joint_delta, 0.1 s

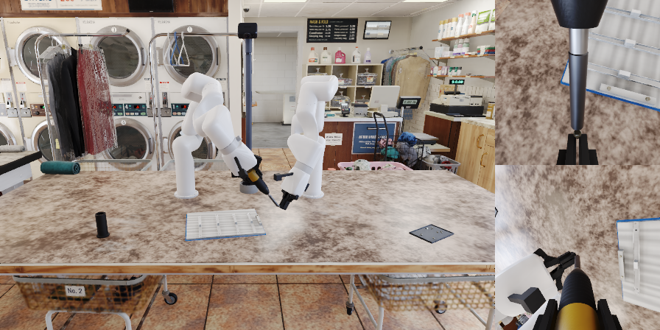R joints 71 25 -56 99 58 82 -1, 497 16 243, -26 55 -79, -8 -83 -55, 36. L joints 11 -5 12 150 67 23 -102, 439 145 105, 22 -47 -85, -91 -43 0, 2. Camera 1715 -6 627, -96 0 -27, 0 100 0

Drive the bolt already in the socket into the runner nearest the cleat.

R504497502505506494500465 L502500501498507500492498
